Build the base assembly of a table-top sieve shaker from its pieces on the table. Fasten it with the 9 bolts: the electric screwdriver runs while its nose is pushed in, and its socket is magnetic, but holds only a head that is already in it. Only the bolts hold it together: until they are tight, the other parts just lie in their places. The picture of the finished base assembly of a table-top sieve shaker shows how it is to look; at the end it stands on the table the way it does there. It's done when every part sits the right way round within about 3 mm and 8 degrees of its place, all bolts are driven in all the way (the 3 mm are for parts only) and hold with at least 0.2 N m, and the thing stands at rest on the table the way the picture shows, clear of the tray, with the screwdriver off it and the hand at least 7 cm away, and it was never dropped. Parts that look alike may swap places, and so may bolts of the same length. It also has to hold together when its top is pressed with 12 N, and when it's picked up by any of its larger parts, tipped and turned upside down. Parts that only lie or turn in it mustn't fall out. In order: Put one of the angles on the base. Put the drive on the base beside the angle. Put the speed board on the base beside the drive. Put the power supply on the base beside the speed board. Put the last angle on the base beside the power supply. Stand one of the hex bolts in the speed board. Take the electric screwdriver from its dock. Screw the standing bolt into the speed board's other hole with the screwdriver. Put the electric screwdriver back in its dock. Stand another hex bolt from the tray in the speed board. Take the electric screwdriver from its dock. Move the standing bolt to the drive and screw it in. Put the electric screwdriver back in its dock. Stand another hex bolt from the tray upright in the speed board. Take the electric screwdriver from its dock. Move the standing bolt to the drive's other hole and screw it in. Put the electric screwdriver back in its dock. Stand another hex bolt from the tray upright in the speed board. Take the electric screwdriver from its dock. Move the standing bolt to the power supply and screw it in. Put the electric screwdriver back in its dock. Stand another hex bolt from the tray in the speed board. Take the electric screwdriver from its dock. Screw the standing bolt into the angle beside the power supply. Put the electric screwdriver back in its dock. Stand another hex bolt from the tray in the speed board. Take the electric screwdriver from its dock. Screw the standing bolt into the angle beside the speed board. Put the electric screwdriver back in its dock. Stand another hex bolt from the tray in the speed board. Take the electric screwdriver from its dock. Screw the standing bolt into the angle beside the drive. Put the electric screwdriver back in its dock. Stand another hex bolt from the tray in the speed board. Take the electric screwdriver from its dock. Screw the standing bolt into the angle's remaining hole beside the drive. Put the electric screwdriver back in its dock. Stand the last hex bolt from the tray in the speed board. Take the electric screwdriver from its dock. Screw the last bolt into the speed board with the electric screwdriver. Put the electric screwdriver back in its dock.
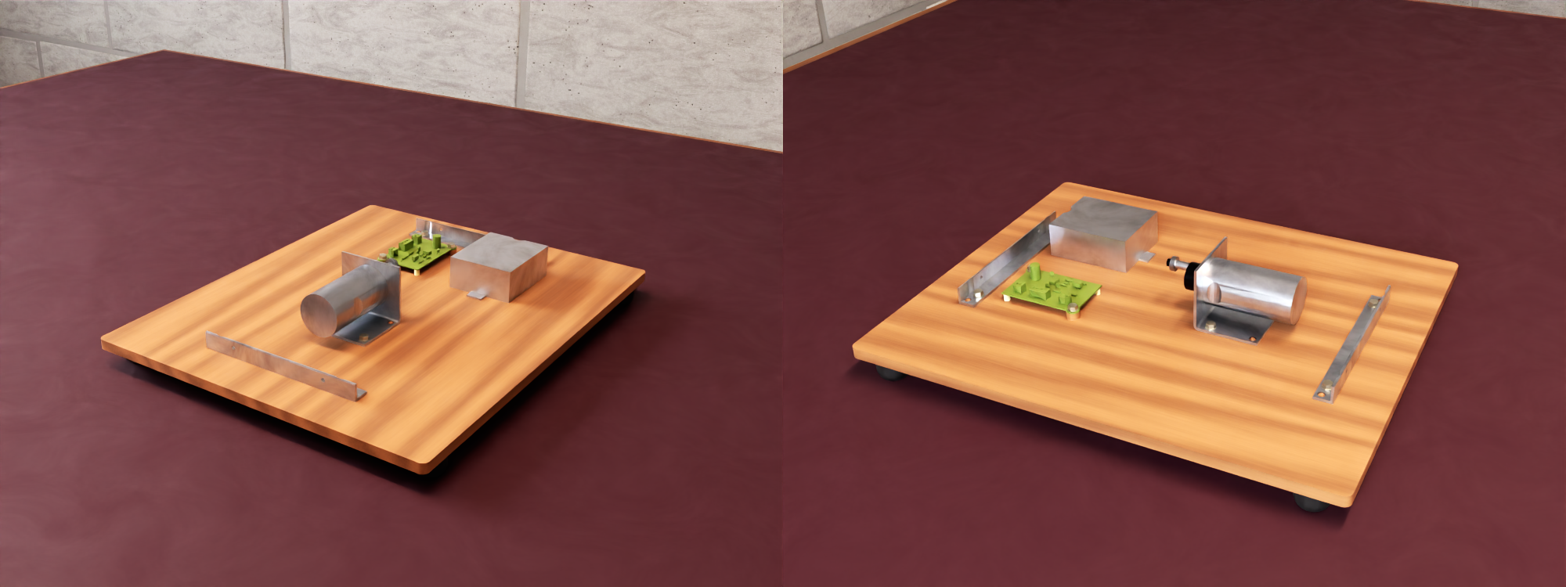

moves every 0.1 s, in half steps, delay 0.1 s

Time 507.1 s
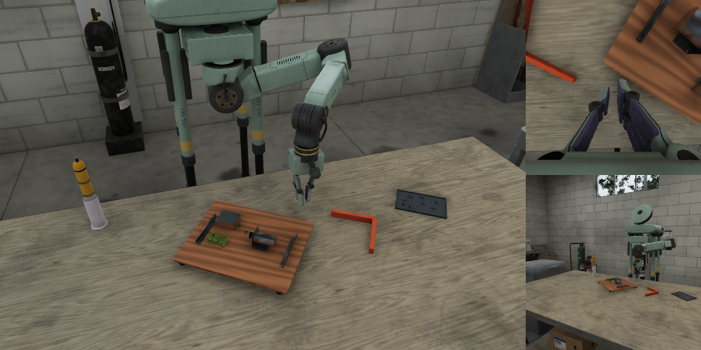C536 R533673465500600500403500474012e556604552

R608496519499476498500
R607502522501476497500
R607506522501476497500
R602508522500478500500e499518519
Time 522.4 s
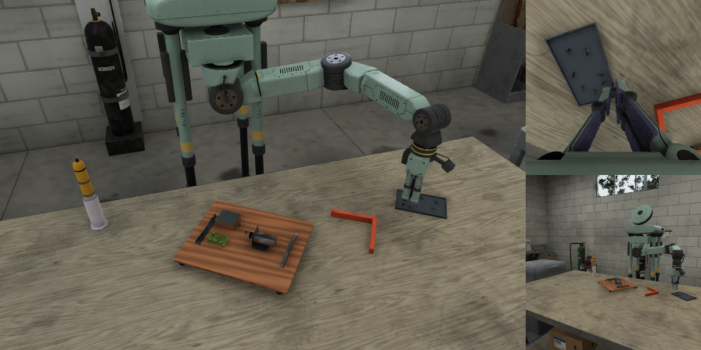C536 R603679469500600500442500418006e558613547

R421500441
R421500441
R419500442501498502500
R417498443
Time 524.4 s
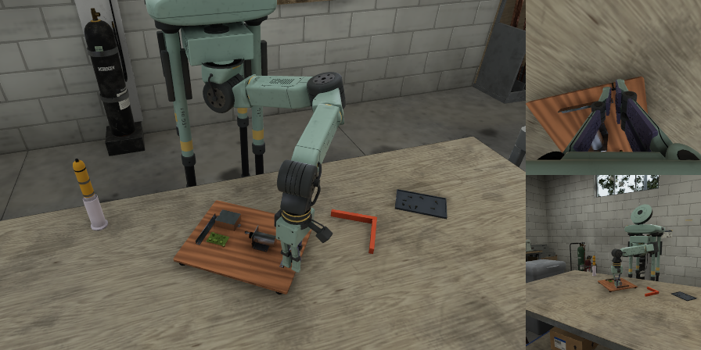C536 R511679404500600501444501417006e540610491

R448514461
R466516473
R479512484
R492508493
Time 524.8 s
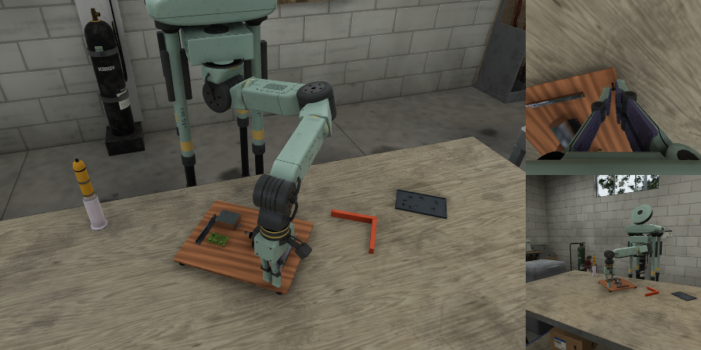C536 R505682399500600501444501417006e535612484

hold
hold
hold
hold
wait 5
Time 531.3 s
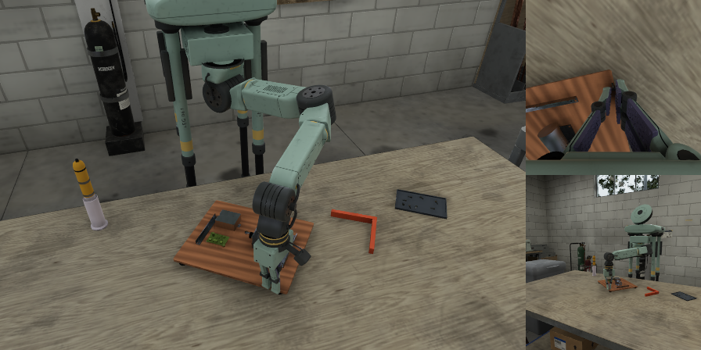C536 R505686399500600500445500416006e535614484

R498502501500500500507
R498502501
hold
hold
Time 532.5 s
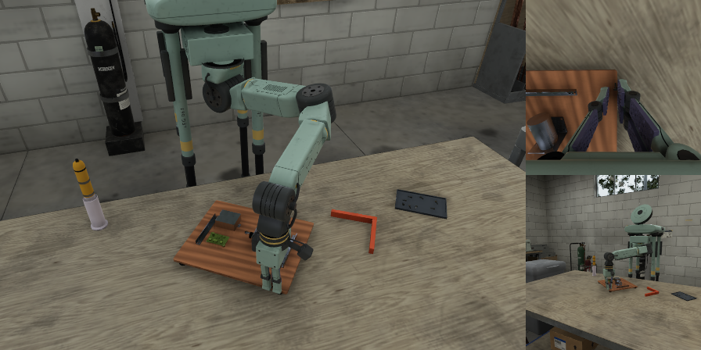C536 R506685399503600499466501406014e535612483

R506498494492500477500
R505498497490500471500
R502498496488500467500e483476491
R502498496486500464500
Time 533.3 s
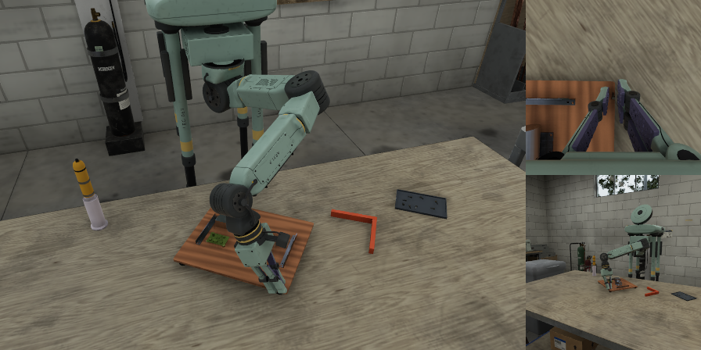C536 R507685398546587484466500406014e526602478

R492502502488500463500e466500473
R492502502486500464500e474522471
R494502501485500462500
R494502501488500463500
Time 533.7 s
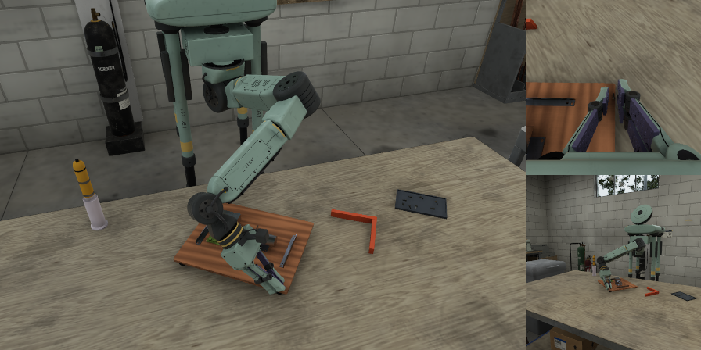C536 R506685398567570475466500406014e519604472

R492504502488500463500
R494504501489500465500
R497504502490500471500
R498502501492500477500
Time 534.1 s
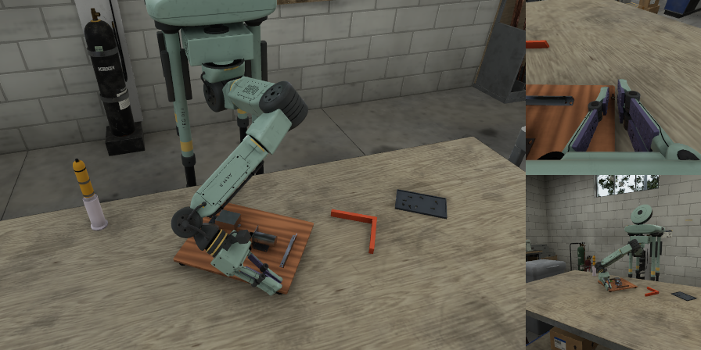C536 R505686398583547470466500406014e510607466

R498500501494500485500
R497500499498500492500
hold
hold
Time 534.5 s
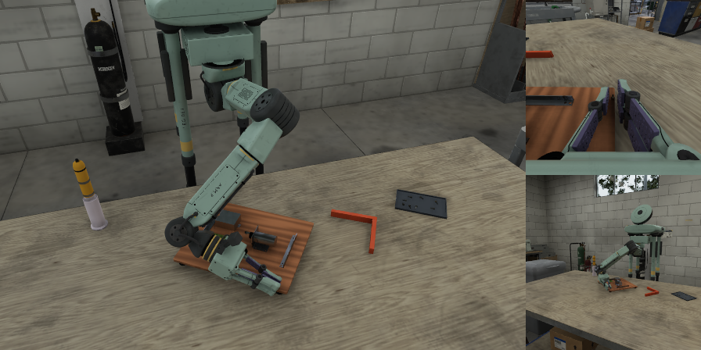C536 R504686398587538468466500406014e507609464

hold
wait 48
R501504502499500498500
R501508502
R501506502
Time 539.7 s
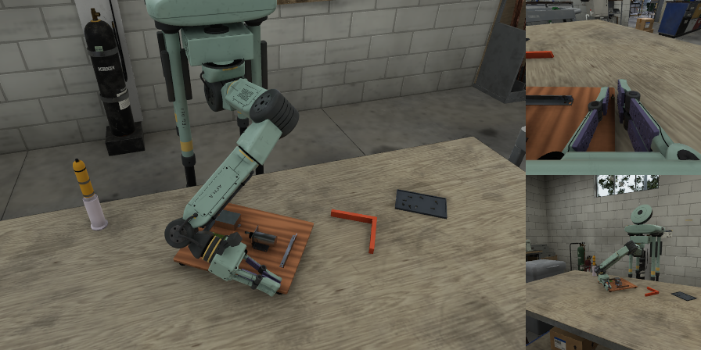C536 R504687399587537468466500406014e507610464

hold
R501500502500500500486
hold
hold
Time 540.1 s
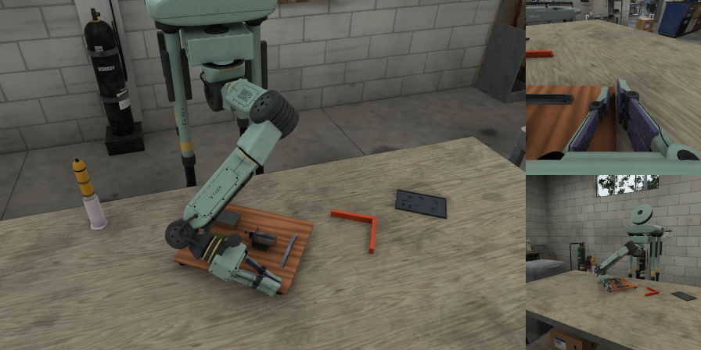C536 R504687399587537468466500406007e507610464

R500500500
hold
hold
hold
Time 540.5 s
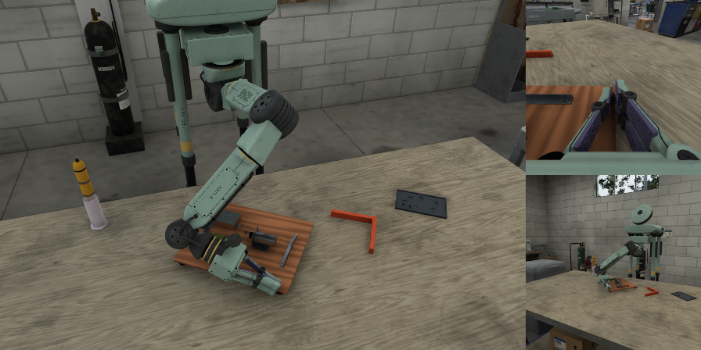C536 R504687399587537468466500406006e507610464

hold
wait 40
R500496500
R500492500
R500486500
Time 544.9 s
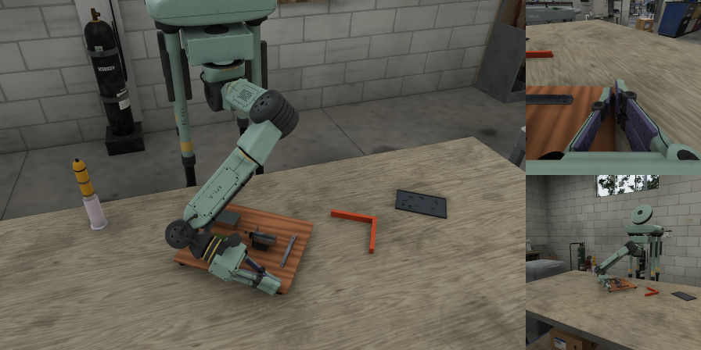C536 R504686399587537468466500406006e507609464

R500478500501500502500
R498470501504500507500
R495462503506500515500
R491456508509500527500
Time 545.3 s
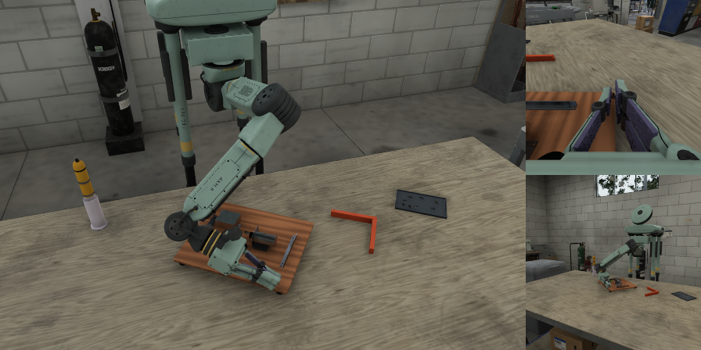C536 R503679399584545469465500406006e509604467

R483456519513500539500
R474462531520502551500
R465474543522502559500e577500560
R456486552524502562500e584528558
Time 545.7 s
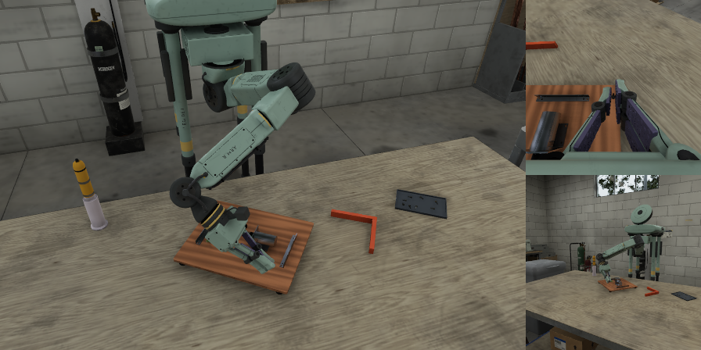C536 R498672405564573476464500407006e522597478

R450498558525502564500
R446500558524502562500
R443502558525502560500
R441506559525502560500
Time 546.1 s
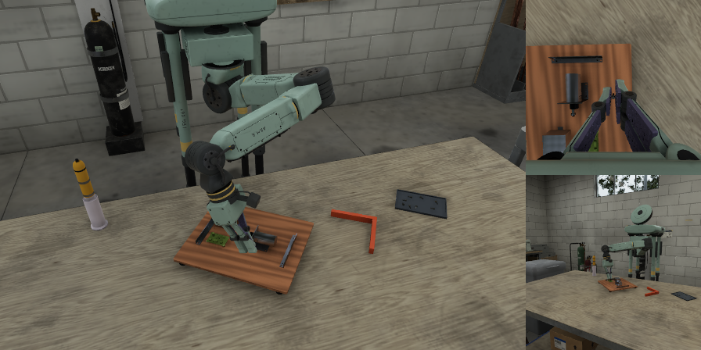C536 R487671418524597490462500408006e536604488

R445514557523502556500
R451524551519502546500
R462534538513502532500
R472540527508500518500
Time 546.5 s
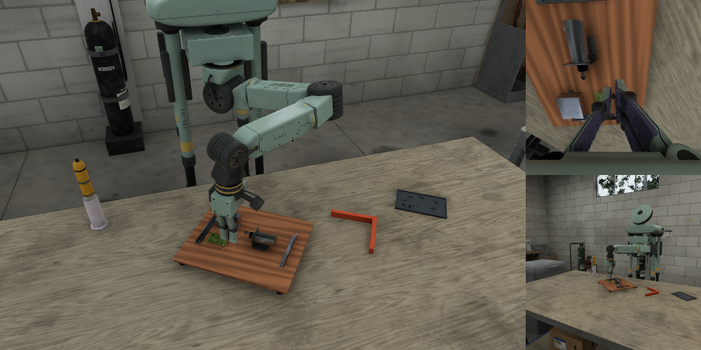C536 R476676429491600504460500408006e543616493

R483536519505500509500
R492526509
R497514502
R498506501
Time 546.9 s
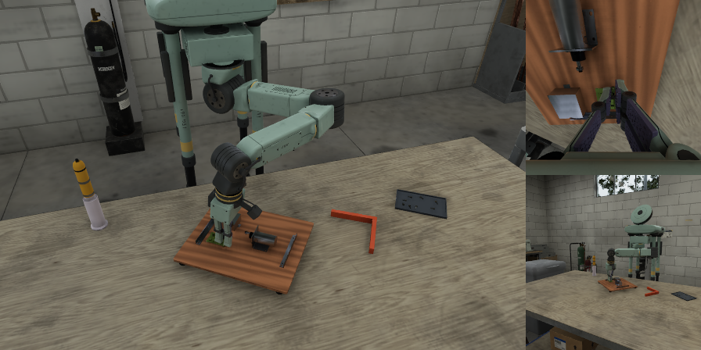C536 R474681431487599506460501408006e544620494

hold
hold
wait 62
R502504499502500499500
R503508498504500500500
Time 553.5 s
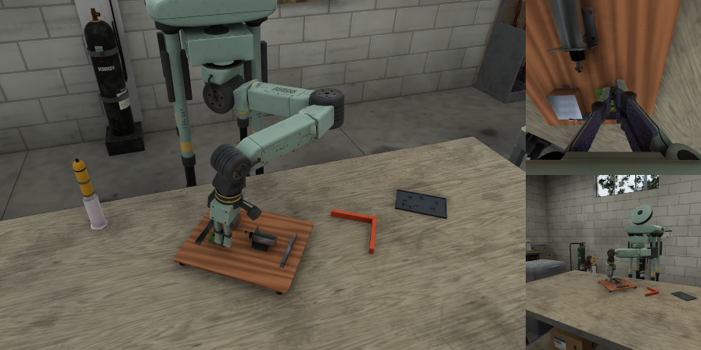C536 R474682432488599507460501408006e544620493

R502508499
R502506499
R502504499
hold
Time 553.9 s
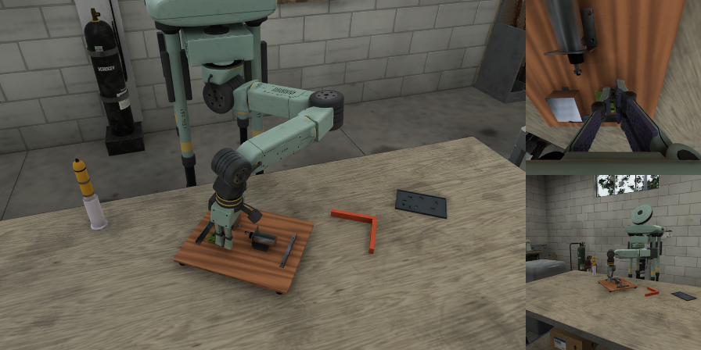C536 R475683431487599508460502408006e543621493

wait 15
R500502500
R500504500
R500504500
hold
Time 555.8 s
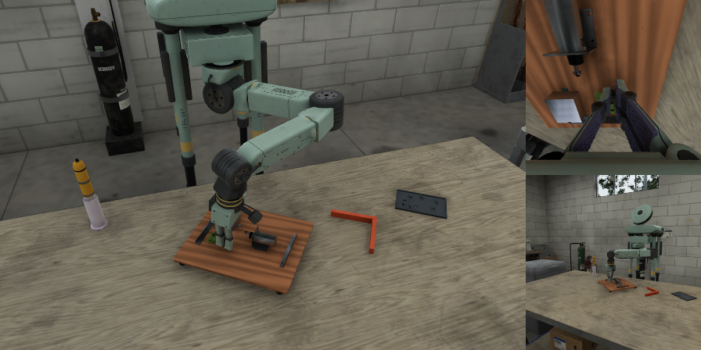C536 R475684431487599508460502408006e544622493

R500502500
hold
hold
hold
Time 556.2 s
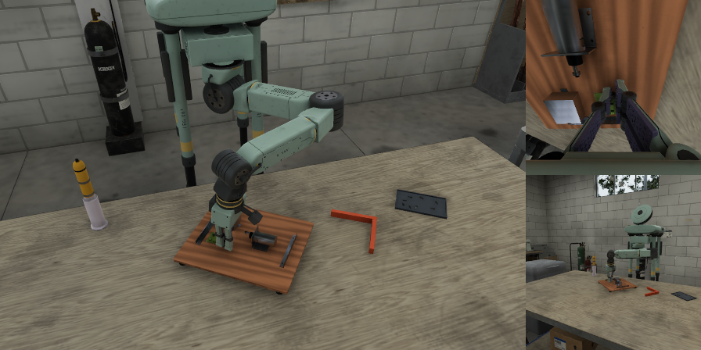C536 R475684431487599508460502408006e544622493

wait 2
R498500501
hold
R498498501
hold
R501500502
hold
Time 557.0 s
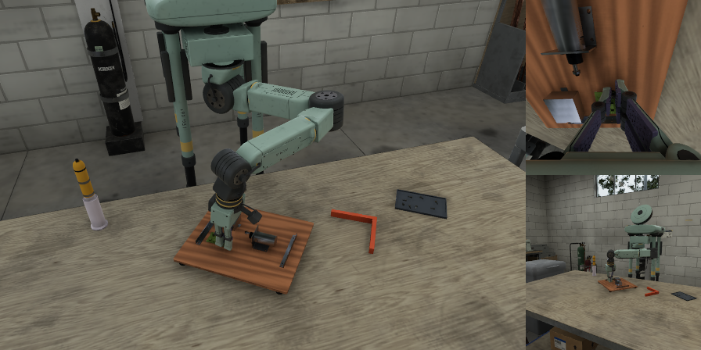C536 R474684432487599508460502408006e544621493

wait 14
R500502500
hold
R498504501
R498506501
hold
hold
hold
hold
hold
hold
hold
R498504501
R498502501
R498496501
R500492500
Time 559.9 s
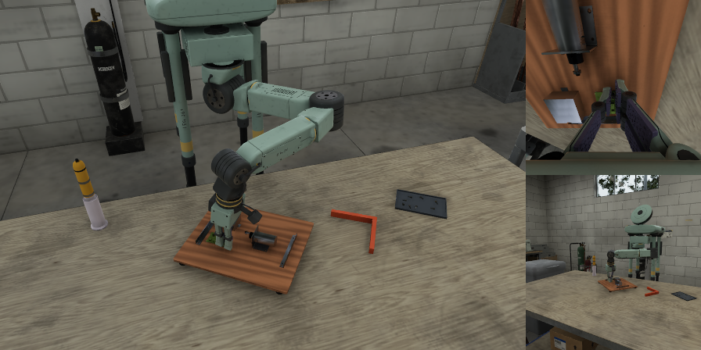C536 R474684432487599508460502408006e544621493

R500490500
R500490500
R501492502
hold
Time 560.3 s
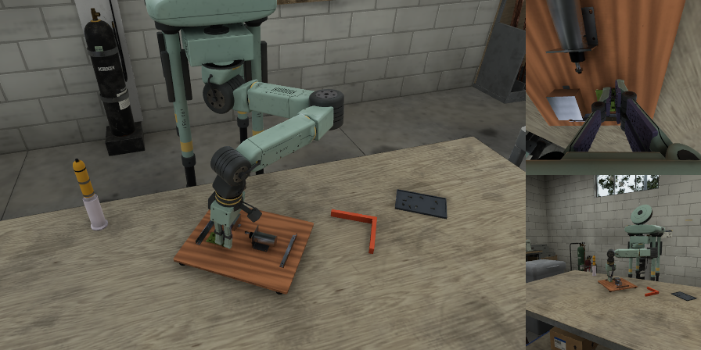C536 R474682432488599508460502408006e544620493

hold
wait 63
R499502498
R499506498
R501508497
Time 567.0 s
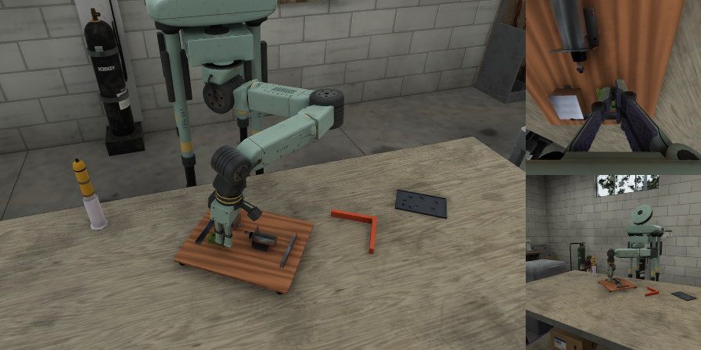C536 R474682432487599508460502408006e544621493

R501506497
R501504497
hold
hold
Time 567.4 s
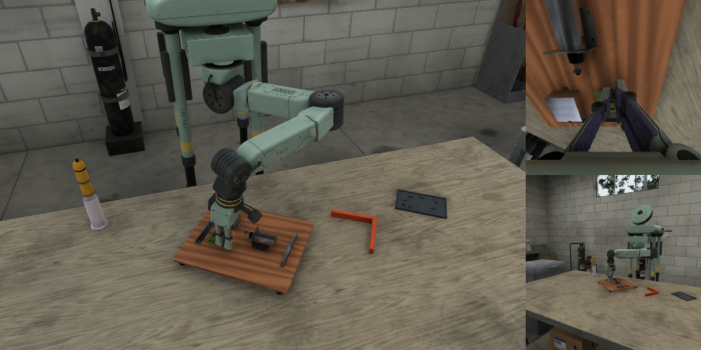C536 R474683431487599508460502408006e543621493

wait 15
R501500502498500501500
hold
hold
hold
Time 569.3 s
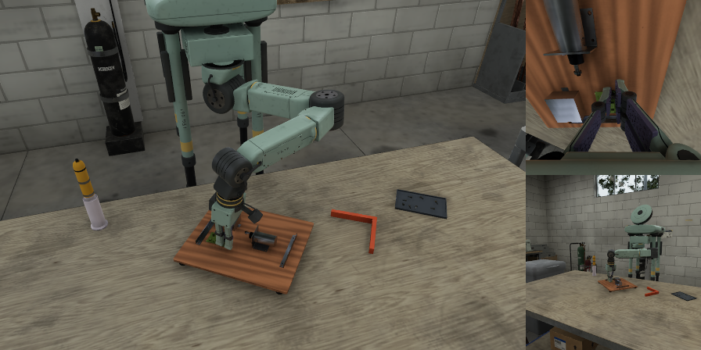C536 R475683431487599507460502408006e544621494

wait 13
R500502500
R500504500
R499506498
R499506498
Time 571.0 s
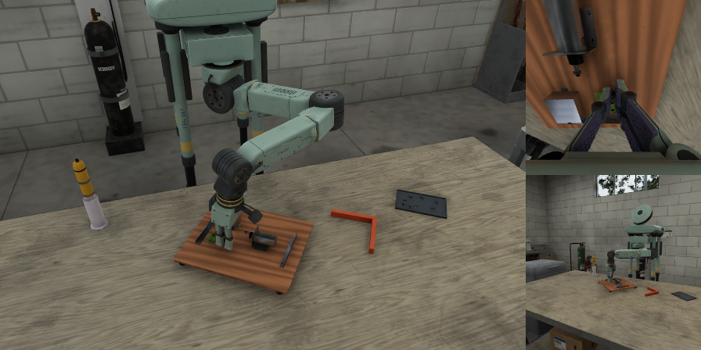C536 R475684431487599507460502408006e544622493

hold
hold
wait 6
R499500503
hold
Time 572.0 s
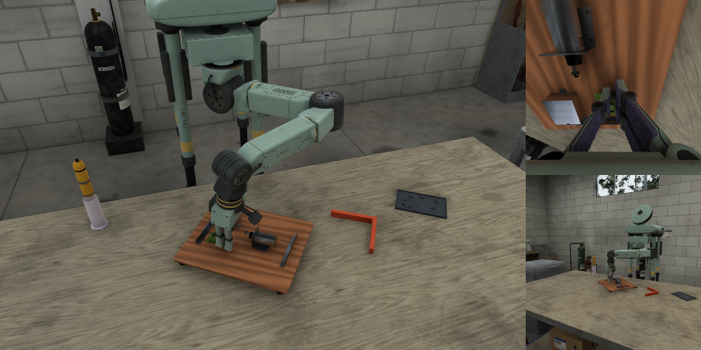C536 R474684431487599507460502408006e544622493

hold
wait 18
R500502500
hold
hold
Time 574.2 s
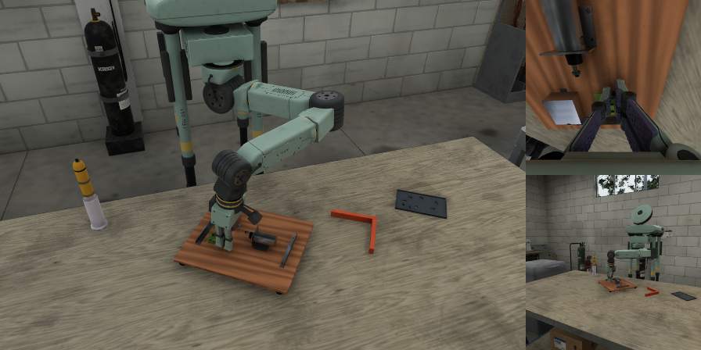C536 R474685432487599507460502408006e544622493

hold
hold
hold
hold
hold
hold
hold
hold
hold
hold
hold
hold
hold
hold
hold
hold
hold
hold
hold
hold
hold
hold
hold
hold
hold
hold
hold
hold
hold
hold
hold
hold
hold
hold
hold
hold
hold
hold
hold
hold
hold
hold
hold
hold
hold
hold
hold
hold
hold
hold
hold
hold
hold
hold
hold
hold
hold
hold
hold
hold
hold
hold
hold
hold
hold
hold
hold
hold
hold
hold
hold
hold
hold
hold
hold
hold
hold
hold
hold
hold
hold
hold
hold
hold
hold
hold
hold
R500502500
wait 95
R500500500500500500515
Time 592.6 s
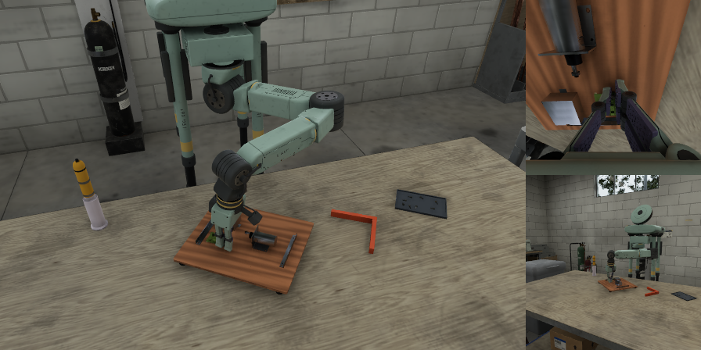C536 R474685432487599507460502408006e544622493

R500500500500500500505
hold
hold
hold
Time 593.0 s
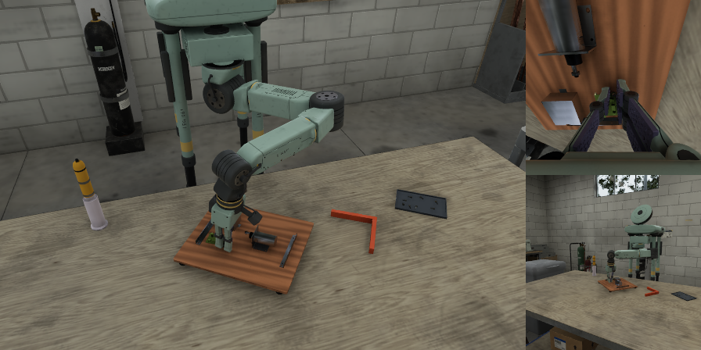C536 R474685432487599507460502408011e544622493

R499498498
R499496498
R498488501
R499480503500502500500e500498500
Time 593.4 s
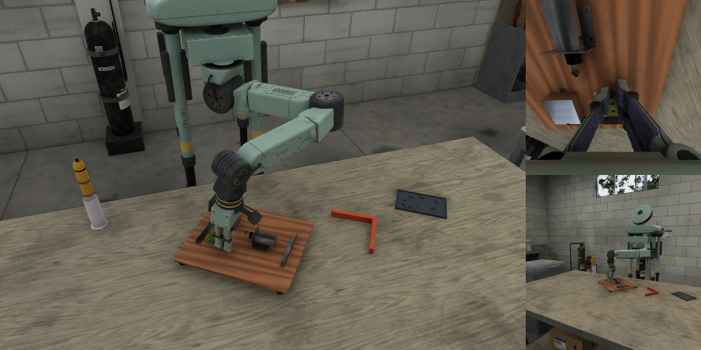C536 R474684432487599507460502408011e544621493

R493470504500508500500
R486462508499514498540
R471456514499526498540
R456456523499536498540
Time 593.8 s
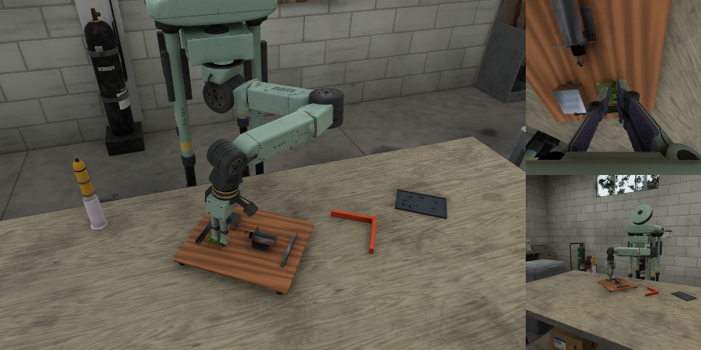C536 R471676434489599508450501413021e542618492

R433460529498544497535
R417466536498550497500
R409470538498552497500
R413474540496552498500
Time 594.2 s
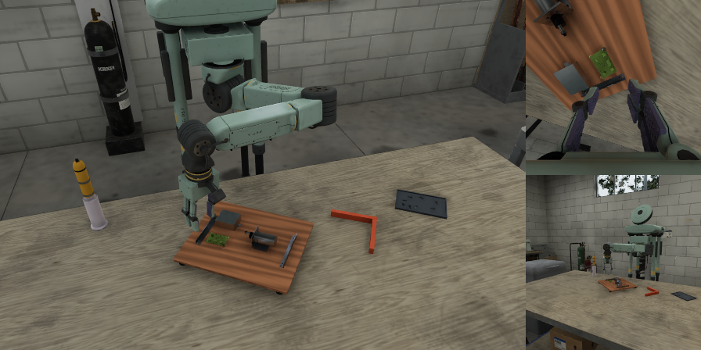C536 R454668441494599509423502437056e534613483

R410474544497554499500
R408474545497554499500e441490448
R407474543497552499500
R408476541496550500500
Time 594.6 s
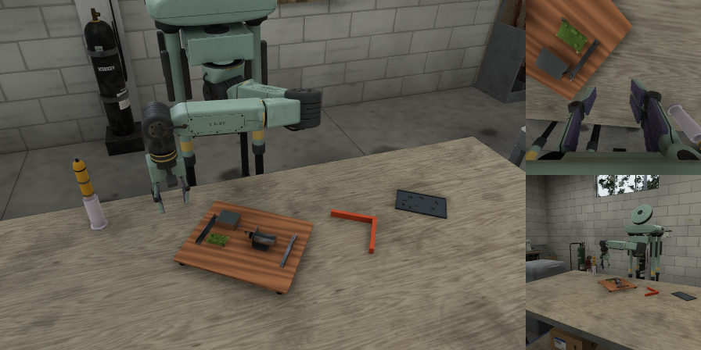C536 R435662451499600508404501472056e521610472

R408478541496552500500
R410480540497552502500
R412478539497552502500
R409476538497552502500
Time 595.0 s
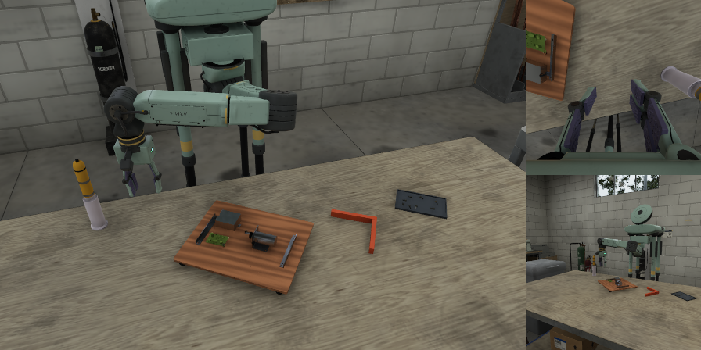C536 R415657460501600504401501512056e504606463

R408474536497552502500e408494467
R407474534497552502500
R414478535497548502500
R428484532498540504500
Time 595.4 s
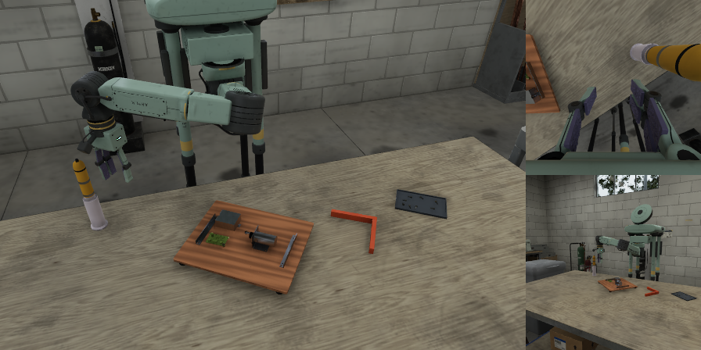C536 R394652469502600501414501551056e483604458

R448490522498528504500
R465494515499518503500
R482496508
R495498503501502502500
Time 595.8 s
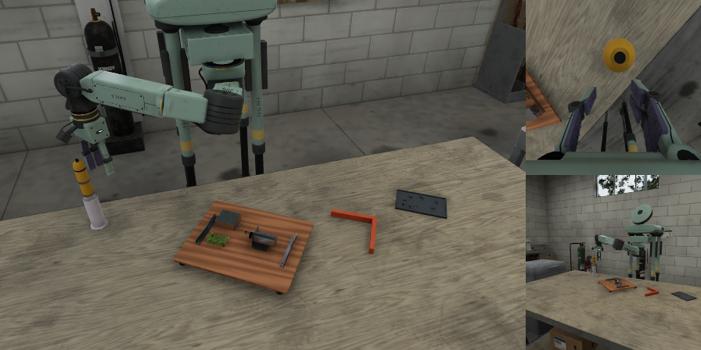C536 R387650472501600500421500561056e475603457

hold
hold
hold
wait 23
R495502496
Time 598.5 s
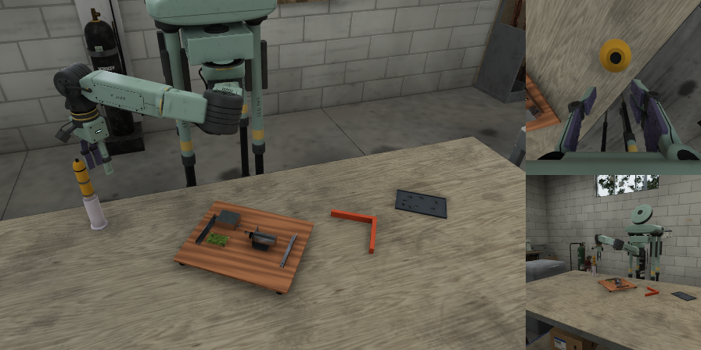C536 R387650472500600500421500561056e475604457

R492504491
R486506483
R479508475
R473508469
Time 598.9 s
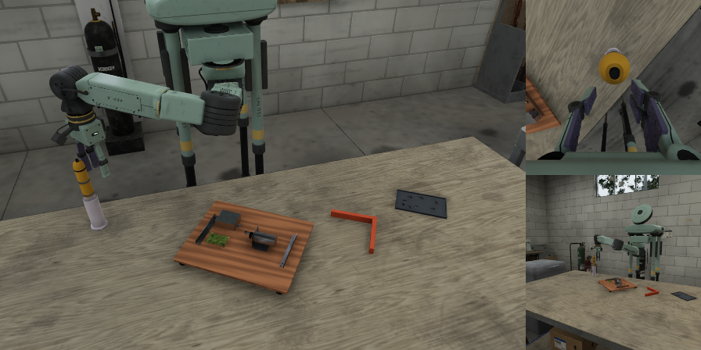C536 R384651468500600501421500561056e473604457

R470508464
R475508468
R483506478
R489502485
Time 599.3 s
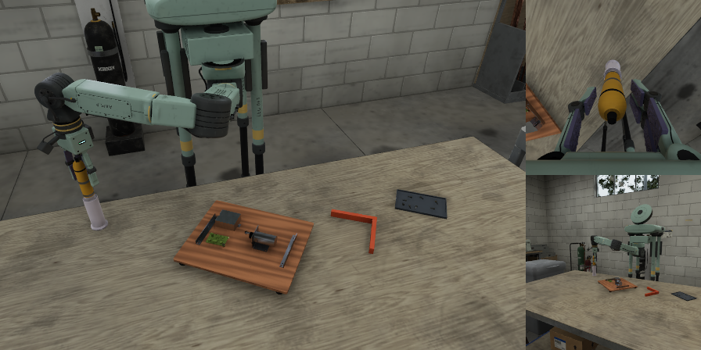C536 R379653462500600501421500561056e468605456

R495498491
R498498497
hold
R500500500500500500460
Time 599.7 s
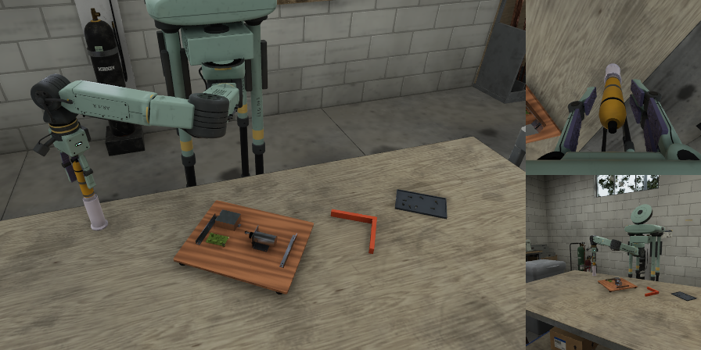C536 R378653461500600501421500561056e467605456

R500500500500500500460
R500500500500500500460
R500500500500500500460
R500500500500500500462
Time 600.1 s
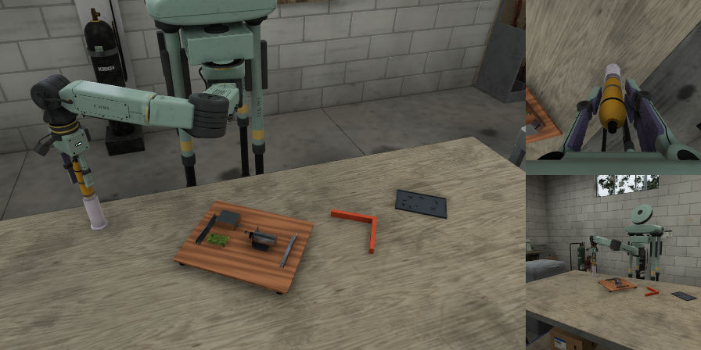C536 R378653461500600500421500561029e467605456

hold
hold
hold
hold
